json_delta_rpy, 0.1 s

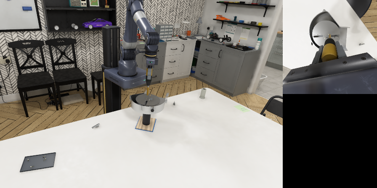R 433 -130 342, -1 0 -100, -74 68 0, 36. Base. Camera 1184 -895 776, -64 61 -46, 67 74 5

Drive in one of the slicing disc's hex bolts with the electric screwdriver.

{"arm": {"position": {"x": 0.9, "y": 0.2, "z": -2.4}, "grip": 0.00}}
